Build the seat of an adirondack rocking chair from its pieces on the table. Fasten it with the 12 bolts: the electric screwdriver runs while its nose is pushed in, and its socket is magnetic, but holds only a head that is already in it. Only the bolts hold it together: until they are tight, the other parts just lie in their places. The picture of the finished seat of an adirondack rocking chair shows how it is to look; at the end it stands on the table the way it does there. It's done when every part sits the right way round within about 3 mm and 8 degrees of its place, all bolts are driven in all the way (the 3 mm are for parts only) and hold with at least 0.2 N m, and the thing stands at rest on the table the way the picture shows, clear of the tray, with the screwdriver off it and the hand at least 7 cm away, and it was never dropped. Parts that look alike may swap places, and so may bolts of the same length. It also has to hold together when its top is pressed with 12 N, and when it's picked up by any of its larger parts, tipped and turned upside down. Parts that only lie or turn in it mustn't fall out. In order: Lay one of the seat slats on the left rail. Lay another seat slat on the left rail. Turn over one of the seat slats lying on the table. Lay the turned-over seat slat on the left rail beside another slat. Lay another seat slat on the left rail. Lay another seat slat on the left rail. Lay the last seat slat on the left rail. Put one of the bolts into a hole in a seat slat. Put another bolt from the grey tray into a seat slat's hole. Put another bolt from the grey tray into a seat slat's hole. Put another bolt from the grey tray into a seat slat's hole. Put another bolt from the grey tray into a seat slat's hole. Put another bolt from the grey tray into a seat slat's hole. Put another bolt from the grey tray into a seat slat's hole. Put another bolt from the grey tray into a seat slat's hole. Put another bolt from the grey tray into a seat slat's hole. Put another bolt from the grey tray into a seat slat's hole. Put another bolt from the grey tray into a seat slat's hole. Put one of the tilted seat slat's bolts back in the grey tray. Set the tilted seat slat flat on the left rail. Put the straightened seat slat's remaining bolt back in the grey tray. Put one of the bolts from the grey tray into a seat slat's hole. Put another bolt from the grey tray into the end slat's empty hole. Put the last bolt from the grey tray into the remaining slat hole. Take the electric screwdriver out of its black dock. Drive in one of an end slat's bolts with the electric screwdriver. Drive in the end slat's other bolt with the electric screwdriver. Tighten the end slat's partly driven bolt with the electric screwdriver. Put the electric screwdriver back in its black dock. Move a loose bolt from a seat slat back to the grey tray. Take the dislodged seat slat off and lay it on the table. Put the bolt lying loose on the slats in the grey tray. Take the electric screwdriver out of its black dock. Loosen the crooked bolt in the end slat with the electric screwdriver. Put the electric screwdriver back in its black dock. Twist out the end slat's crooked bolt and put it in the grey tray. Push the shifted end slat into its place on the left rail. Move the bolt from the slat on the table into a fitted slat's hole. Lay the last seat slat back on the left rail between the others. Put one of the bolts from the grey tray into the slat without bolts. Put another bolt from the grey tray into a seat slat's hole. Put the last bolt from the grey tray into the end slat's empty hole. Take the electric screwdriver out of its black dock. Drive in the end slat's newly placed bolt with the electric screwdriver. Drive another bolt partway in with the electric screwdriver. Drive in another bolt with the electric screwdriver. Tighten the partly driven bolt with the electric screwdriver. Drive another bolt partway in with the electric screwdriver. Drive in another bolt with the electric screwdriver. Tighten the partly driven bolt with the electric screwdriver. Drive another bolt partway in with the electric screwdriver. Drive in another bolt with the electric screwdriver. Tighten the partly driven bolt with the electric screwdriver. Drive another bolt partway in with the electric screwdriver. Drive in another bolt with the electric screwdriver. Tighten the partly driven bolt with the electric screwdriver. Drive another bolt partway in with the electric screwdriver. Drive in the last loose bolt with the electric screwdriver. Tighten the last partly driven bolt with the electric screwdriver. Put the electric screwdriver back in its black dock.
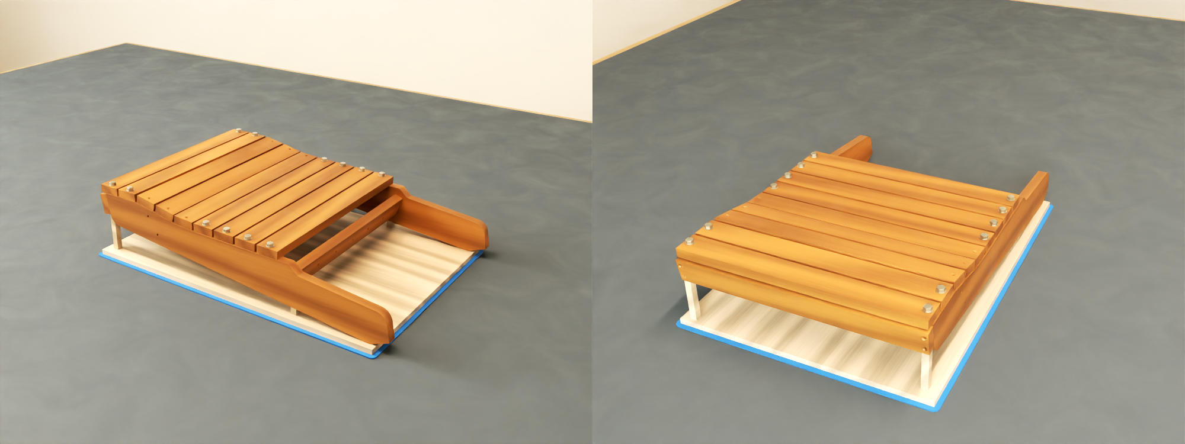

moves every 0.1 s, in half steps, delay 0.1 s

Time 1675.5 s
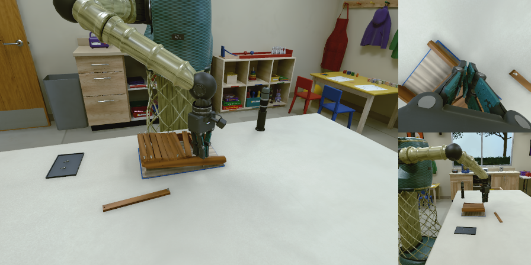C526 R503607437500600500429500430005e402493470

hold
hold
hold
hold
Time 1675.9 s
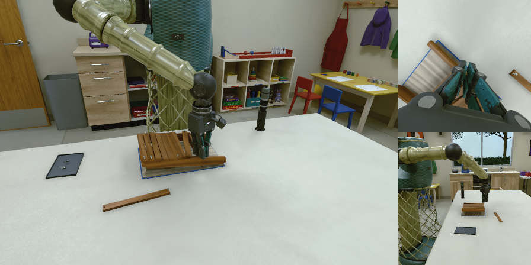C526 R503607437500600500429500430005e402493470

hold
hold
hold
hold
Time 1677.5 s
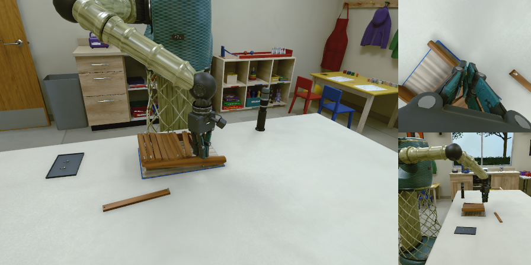C526 R503607437500600500429500430005e402493470

hold
hold
hold
hold
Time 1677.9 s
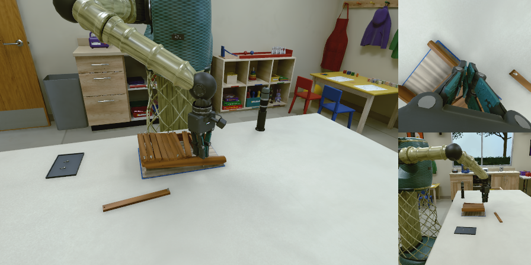C526 R503607437500600500429500430005e402493470

hold
hold
hold
hold
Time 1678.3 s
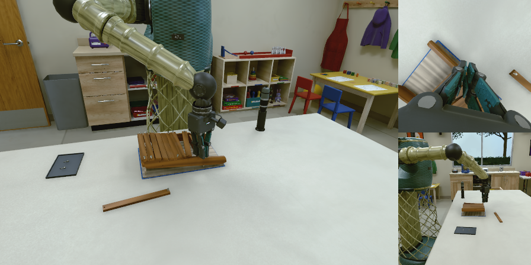C526 R503607437500600500429500430005e402493470

hold
hold
hold
R500498500
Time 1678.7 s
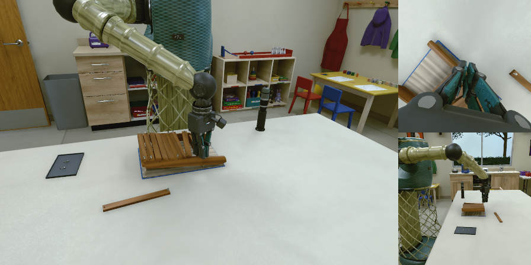C526 R503607437500600500429500430005e402493470

hold
hold
hold
hold
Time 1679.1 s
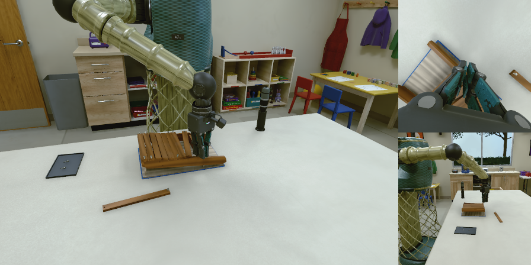C526 R503607437500600500428500430005e401493470

hold
hold
hold
hold
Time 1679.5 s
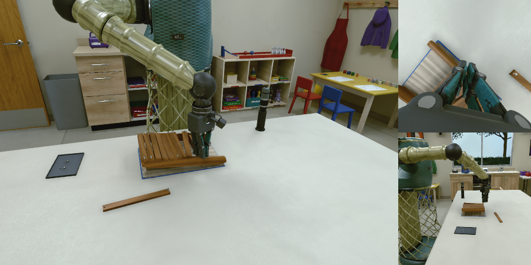C526 R503607437500600500428500430005e401493470

hold
hold
hold
hold
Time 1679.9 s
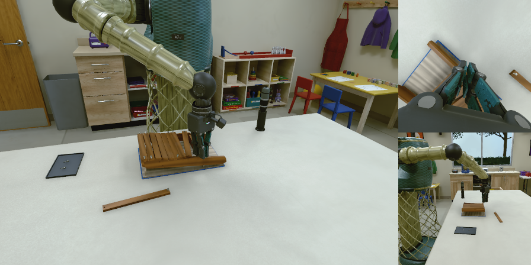C526 R503607437501600500428501430005e401493470

hold
hold
hold
hold
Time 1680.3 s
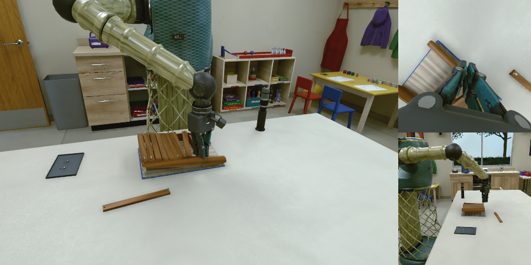C526 R503607437501600500428500430005e401493470

hold
hold
hold
hold
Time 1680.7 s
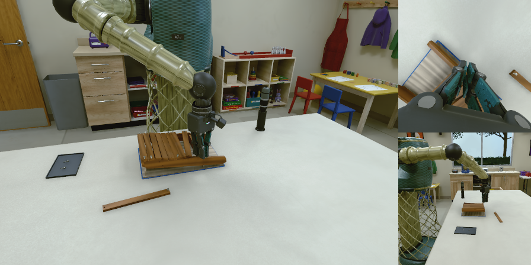C526 R503607437501600500428501430005e401493470

hold
hold
hold
hold
